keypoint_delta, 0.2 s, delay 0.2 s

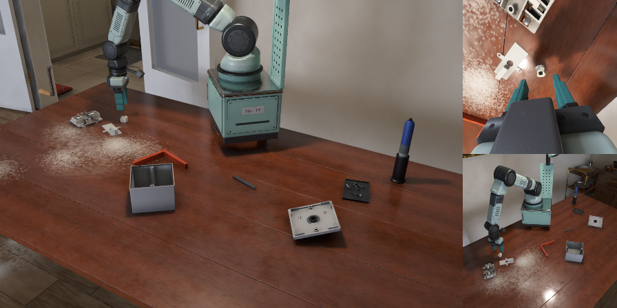R -422 742 1714, 0 100 0, 2 0 100, 52. Camera 820, 0 49 87, 100 -1 0

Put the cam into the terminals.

R500524501502500528500500472
